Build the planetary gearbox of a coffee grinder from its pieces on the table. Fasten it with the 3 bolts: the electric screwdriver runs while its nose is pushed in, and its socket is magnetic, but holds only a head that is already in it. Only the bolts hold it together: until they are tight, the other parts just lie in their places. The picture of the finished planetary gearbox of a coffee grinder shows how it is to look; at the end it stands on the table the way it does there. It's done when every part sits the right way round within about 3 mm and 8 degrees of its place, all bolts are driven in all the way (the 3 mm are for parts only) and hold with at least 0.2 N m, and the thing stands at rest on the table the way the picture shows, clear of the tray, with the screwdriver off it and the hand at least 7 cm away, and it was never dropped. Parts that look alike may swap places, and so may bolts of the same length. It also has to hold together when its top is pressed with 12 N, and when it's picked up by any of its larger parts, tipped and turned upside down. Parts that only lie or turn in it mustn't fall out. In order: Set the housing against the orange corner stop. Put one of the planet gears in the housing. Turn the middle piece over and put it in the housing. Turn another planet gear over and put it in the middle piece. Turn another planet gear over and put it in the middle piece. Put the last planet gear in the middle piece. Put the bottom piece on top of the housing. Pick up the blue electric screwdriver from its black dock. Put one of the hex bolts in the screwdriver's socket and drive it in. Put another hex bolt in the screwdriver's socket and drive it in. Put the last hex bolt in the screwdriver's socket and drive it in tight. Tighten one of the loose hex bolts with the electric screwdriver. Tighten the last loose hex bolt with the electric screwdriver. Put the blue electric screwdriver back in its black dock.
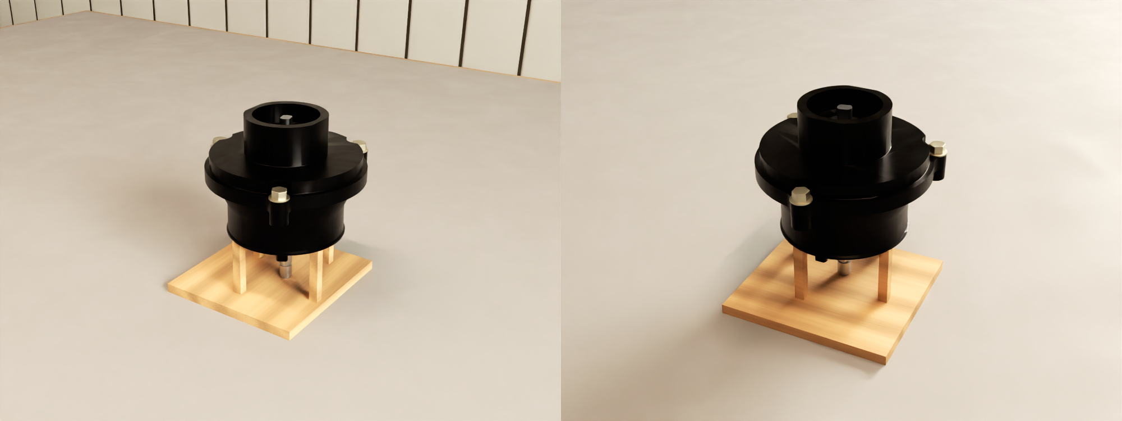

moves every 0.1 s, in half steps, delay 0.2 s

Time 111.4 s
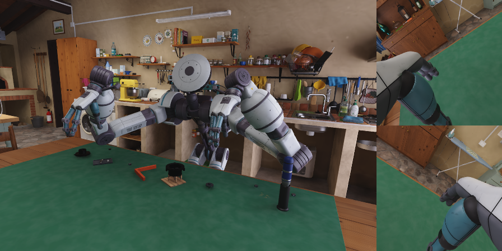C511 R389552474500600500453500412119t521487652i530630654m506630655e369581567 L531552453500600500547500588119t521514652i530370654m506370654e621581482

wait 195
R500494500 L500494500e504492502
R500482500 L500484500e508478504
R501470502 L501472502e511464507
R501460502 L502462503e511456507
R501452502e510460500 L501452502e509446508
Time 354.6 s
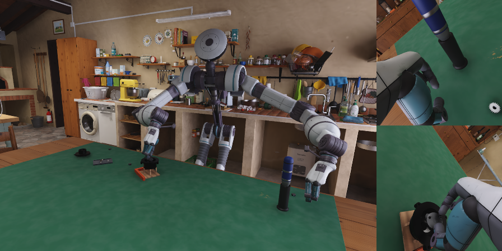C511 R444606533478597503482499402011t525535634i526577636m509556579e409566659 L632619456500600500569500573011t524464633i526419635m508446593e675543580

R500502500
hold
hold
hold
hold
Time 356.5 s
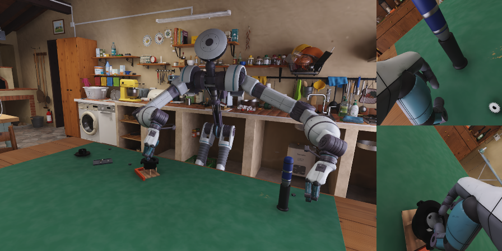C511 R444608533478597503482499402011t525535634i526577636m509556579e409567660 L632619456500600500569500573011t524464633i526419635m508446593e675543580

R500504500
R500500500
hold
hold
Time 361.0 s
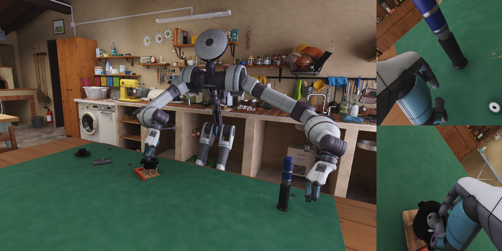C511 R445608533477597503482499402011t524535634i526577636m509556579e410568659 L633619456500600500569500573011t524464633i526419635m508446593e675543580

R502504499500486500500
R498502501500494500500
R497502502500510500500
R501502502500500500500
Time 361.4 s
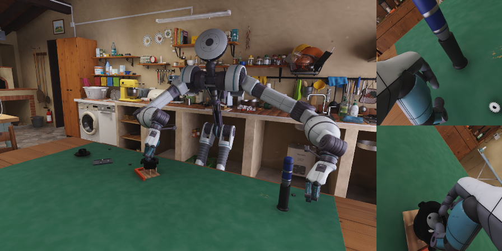C511 R445608533477597503482499402011t524535634i526577636m509556579e410568659 L633619456500600500569500573011t524464633i526419635m508446593e675543580

R501502502501484502500
R498502501502494499500
R497504502499510496500
R498502501499500496500
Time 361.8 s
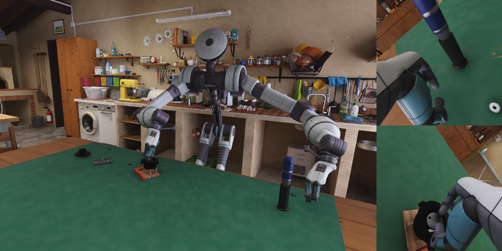C511 R445608533477597503483499401011t524535634i526577636m509556579e410568659 L633619456500600500569500573011t524464633i526419635m508446593e675543580

R498502501499484496500
R498502501499494493500
R496502501498508491500
R497504500499498488500
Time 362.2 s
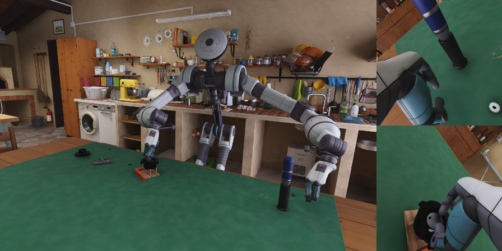C511 R445608533480598502486499401011t524535634i526577636m509556579e409568661 L633619456500600500569500573011t524464633i526419635m508446593e675543580

R496502501497482487500
R494502502496490485500
R493504501496504485500
R496504501498498484500
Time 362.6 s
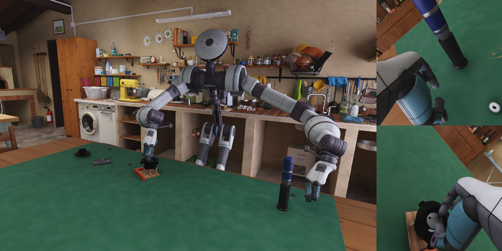C511 R445608533489599500490499401011t524535634i526577636m509556579e408568663 L633619456500600500569500573011t524464633i526419635m508446593e675543580

R496504501499486486500
R494502499497492487500
R494502502497506487500
R496504501498504491500
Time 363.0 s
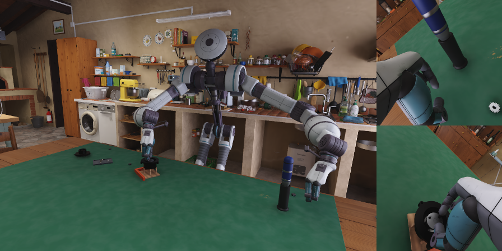C511 R444608533499600498493498400011t524535634i526577636m509556579e407568667 L633619456500600500569500573011t524464633i526419635m508446593e675543580

R497502500499494496500
R500502500500494500500
R500502500501500504500
R503502500501502507500
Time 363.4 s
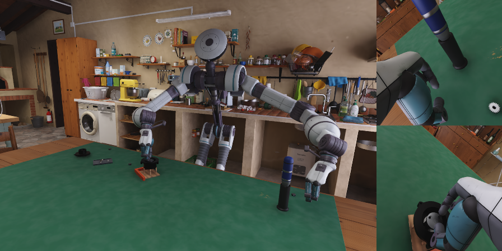C511 R444608533504600497493497400011t524535634i526577636m509556579e406569669 L633619456500600500569500573011t524464633i526419635m508446593e675543580

R504502499501502507500
R502504499502500506500
R500506500
hold
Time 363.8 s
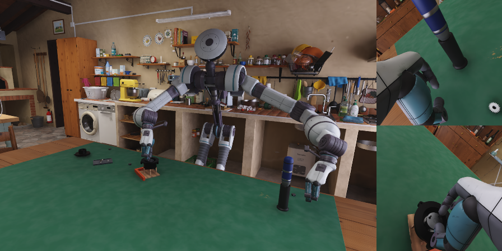C511 R444608533500600497492497400011t524535634i526577636m509556579e407569668 L633619456500600500569500573011t524464633i526419635m508446593e675543580

R500508500
hold
R500500500
hold
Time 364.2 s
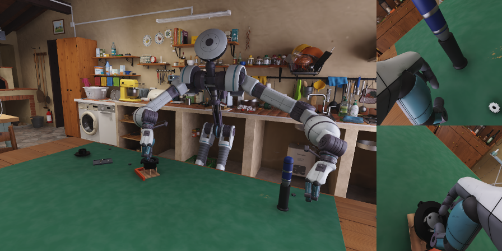C511 R444608533499600498492498400011t524535634i526577636m509556579e407569667 L633619456500600500569500573011t524464633i526419635m508446593e675543580

Ri503484491
hold
hold
hold
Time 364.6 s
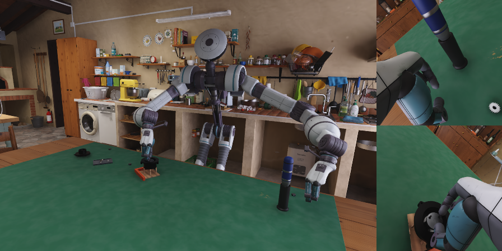C511 R444608533499600498492498400011t524535634i526577636m509556579e407569667 L632619456500600500569500573011t524464633i526419635m508446593e675543580

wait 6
R500498500
R500494500500502503500
R500492500499504506500
R502494499501508512500
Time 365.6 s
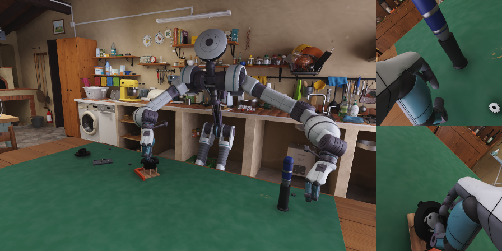C511 R444608533499600498492498400011t524535634i526577636m509556579e407569667 L633619456500600500569500573011t524464633i526419635m508446593e675543580

R503496498504510515500
R503496498503508513500
R502498499502506509500
hold
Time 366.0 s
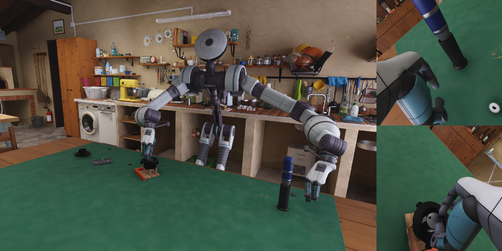C511 R444607533492600499487498401011t524535634i526577636m509556579e408569665 L632619456500600500569500573011t524464633i526419635m508446593e675543580

R500500500500500503500
hold
hold
hold
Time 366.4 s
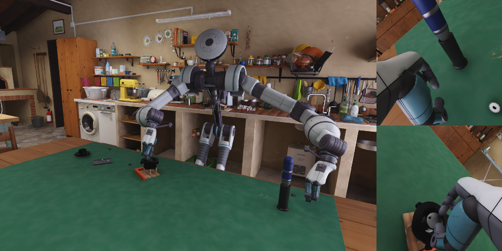C511 R444607533488599500485498401011t524535634i526577636m509556579e409569663 L632619456500600500569500573011t524464633i526419635m508446593e675543580

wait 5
R501502502
hold
R500504500
hold
R500504500
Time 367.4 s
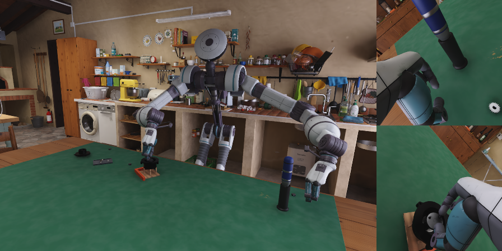C511 R444607533488599500485498401011t524535634i526577636m509556579e409569664 L633619456500600500569500573011t524464633i526419635m508446593e675543580

hold
R500502500
R500502500
R500504500
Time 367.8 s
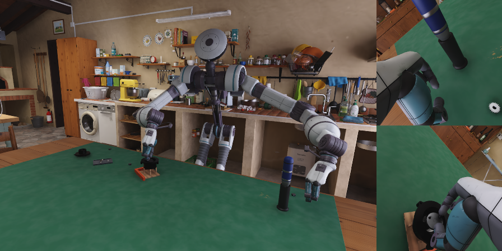C511 R444608533488599500485498401011t524535634i526577636m509556579e409569664 L632619456500600500569500573011t524464633i526419635m508446593e675543580

hold
R500500500
hold
hold
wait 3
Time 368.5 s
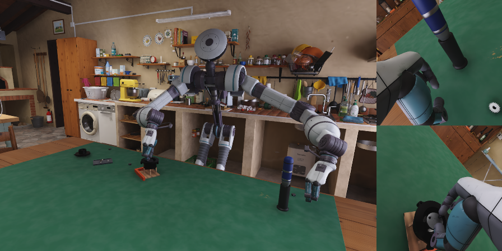C511 R444608533488599500485498401011t524535634i526577636m509556579e409569664 L633619456500600500569500573011t524464633i526419635m508446593e675543580

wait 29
R500500500500502500500
R502502499500504500500
R503502500500514500500
R503504500500522500500
R503502500500508500500
R502502499501486502500
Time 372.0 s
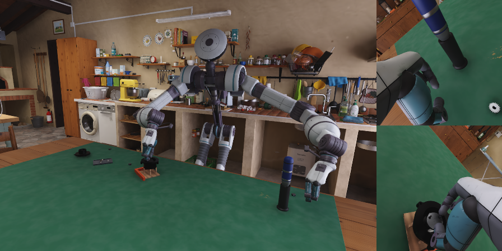C511 R444608533488599501480498402011t524535634i526577636m509556579e410570663 L632619456500600500569500573011t524464633i526419635m508446593e675543580

R500502500501494502500
R500504500500514500500
R503504500500506500500
R503502500500486500500
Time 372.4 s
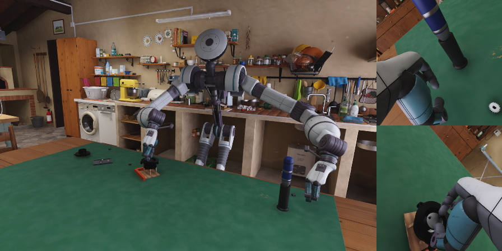C511 R445608533487599501480498402011t524535634i526577636m509556579e411570663 L633619456500600500569500573011t524464633i526419635m508446593e675543580

R498502501500492500500
R498502501500510500500
R500502500500502500500
R500502500500486500500
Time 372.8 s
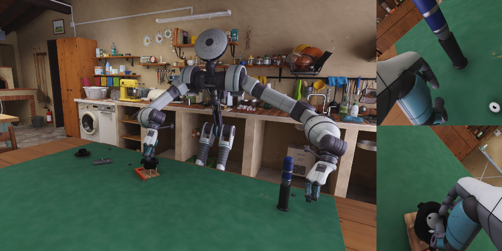C511 R445608533487599501480498402011t524535634i526577636m509556579e411571663 L633619456500600500569500573011t524464633i526419635m508446593e675543580

R498502501500494497500
R498502501499510496500
R498504501499502496500
R498502501499484496500
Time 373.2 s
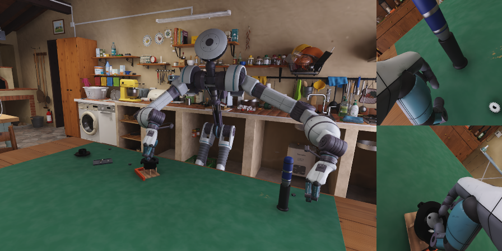C511 R445608533487599500482498402011t525535634i526577636m509556579e411571663 L633619456500600500569500573011t524464633i526419635m508446593e675543580

R497502502498492494500
R497502502498508491500
R497504502499500488500
R496504501497482487500
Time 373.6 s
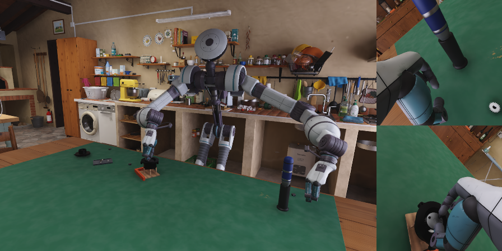C511 R445608533491600499484498401011t525535634i526577636m509556579e410571665 L633619456500600500569500573011t524464633i526419635m508446593e675543580

R494502502496488485500
R494502502498504484500
R496502501499498486500
R497502500497486487500
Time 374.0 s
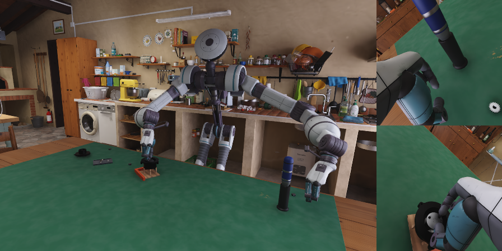C511 R445608533499600498488498401011t525535634i526577636m509556579e409571668 L633619456500600500569500573011t524464633i526419635m508446593e675543580

R496500501496492485500
R494502502498506484500
R496502501500504490500
R498502501500494497500
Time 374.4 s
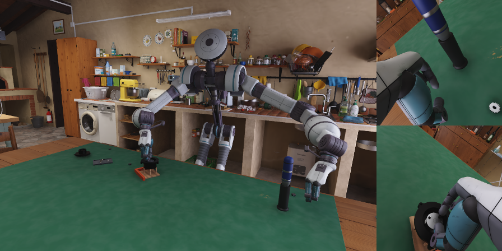C511 R444609533511599496491497400011t525535634i526577636m509556579e408571670 L633619456500600500569500573011t524464633i526419635m508446593e675543580

R500502500500494503500
R501504502500500503500
R503502500499502506500
R503502500502502509500
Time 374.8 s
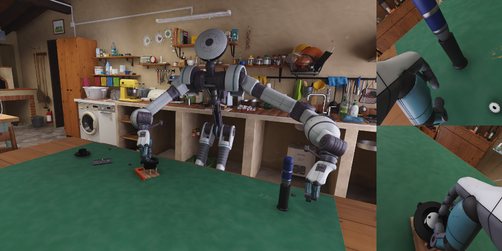C511 R444609533514599496491497400011t525535634i526577636m509556579e408572671 L633619456500600500569500573011t524464633i526419635m508446593e675543580

R503504500
R501506502
R501506502
hold
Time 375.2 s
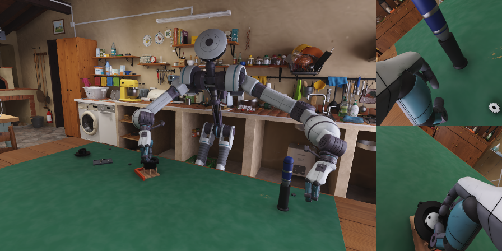C511 R444610533510599496490497401011t525535634i526577636m509556579e408572670 L632619456500600500569500573011t524464633i526419635m508446593e675543580

R501508502
hold
R500500500
hold
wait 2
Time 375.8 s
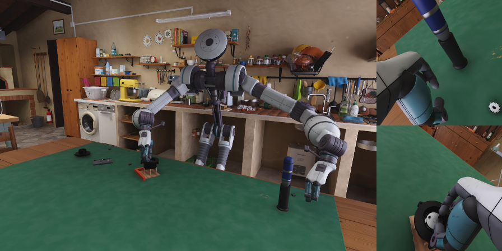C511 R444610533510599497490498401011t525535634i526577636m509556579e408572670 L633619456500600500569500573011t524464633i526419635m508446593e675543580

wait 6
Rt500509496i502490495
Rt500502499i500498499
Rt500499500i500501500
hold
Rt500498500i500501500
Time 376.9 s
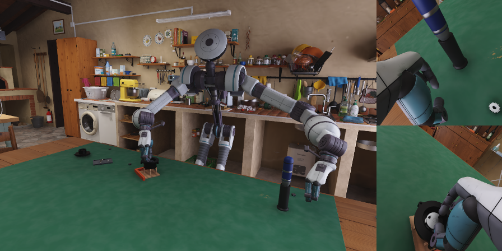C511 R444610533510599496490498401011t525535634i526577636m509556579e408572670 L633619456500600500569500573011t524464633i526419635m508446593e675543580

Rt500498500i500502500
R500500500t500496500i500503500
hold
R500500500t500497501
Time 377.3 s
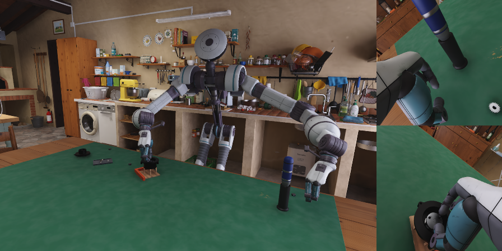C511 R444610533510599496490497401012t525534633i526578636m509556579e408572670 L633619456500600500569500573011t524464633i526419635m508446593e675543580

R500500500t500498501
R500498500
R500492500
R500484500
R500472500t500501500i499501500m500499504
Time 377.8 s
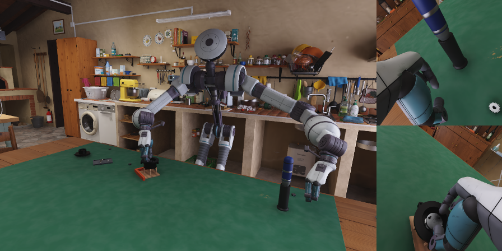C511 R444610533510599496490498401017t525531634i526580636m509556579e408572670 L633619456500600500569500573011t524464633i526419635m508446593e675543580

R500470500t500504500m500499508
R500482500t500504499m500498509
Rm500500509
hold
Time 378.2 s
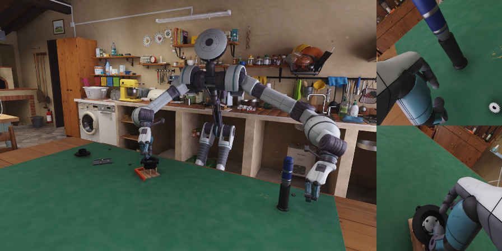C511 R444604533510599496490497401016t525531634i526581636m509554583e407570669 L632619456500600500569500573011t524464633i526419635m508446593e675543580

Rm500501504
Rt499501500
hold
hold
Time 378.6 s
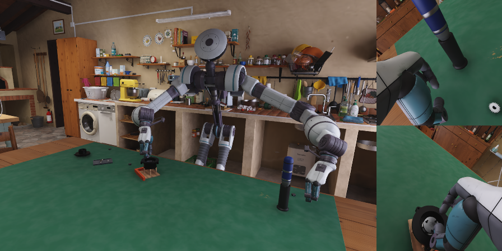C511 R444604533510599496490497401013t525534633i526581636m509554591e407570669 L632619456500600500569500573011t524464633i526419635m508446593e675543580

hold
hold
Rm500500501
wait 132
L498500507
L496502518
L493504541
L488506563
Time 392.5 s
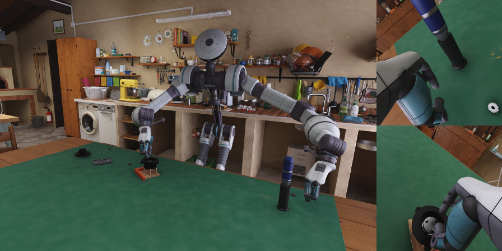C511 R444604533510599496490497401012t524535633i526581636m509554593e407570669 L632619457500600500569500573011t524464633i526419635m508446593e676542580

L483510579
L482512585
L483518576
L487522558
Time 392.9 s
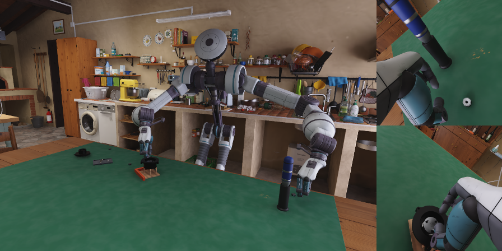C511 R444604533510599496490497401012t524535633i526581636m509554593e407570669 L630621470500600500569500573011t524464633i526419635m508446593e685535588

L493526533
L497528515
L499524506
L501516502
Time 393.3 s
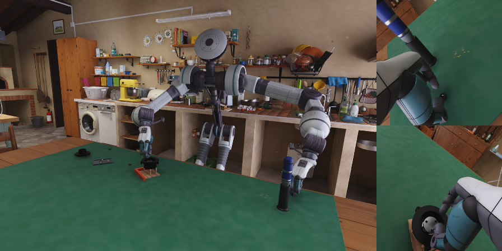C511 R444604533510599496490497401012t524535633i526581636m509554593e407570669 L627626481500600500569500573011t524464633i526419635m508446593e690525592

L500506500
hold
hold
hold
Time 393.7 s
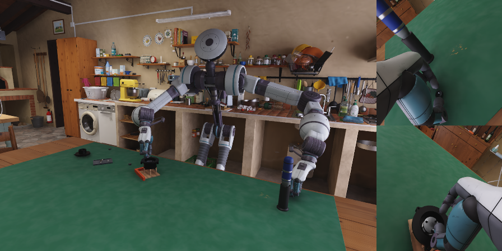C511 R444604533510599496490497401012t524535633i526581636m509554593e407570669 L627629481500600500569500573011t524464633i526419635m508446593e690528592

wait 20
L500502500
L499502498
L499504498
hold
L500502500
